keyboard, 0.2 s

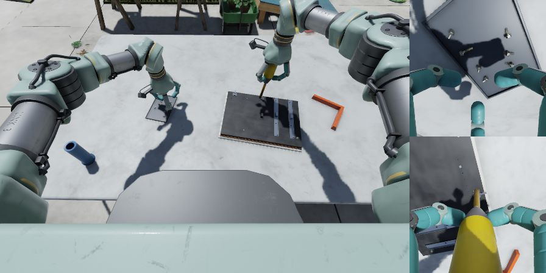R 249 484 561, 0 100 0, 83 0 56, 28, tips 0 -25 131, 19 9 132, -16 12 132. L -156 583 533, 8 99 7, -96 6 28, 43, tips 0 30 133, 26 -15 133, -26 -15 133. Base. Head 0 59. Camera 1377, 0 86 52, 100 0 0

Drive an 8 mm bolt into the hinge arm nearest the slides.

R> x15 index 0 1 1
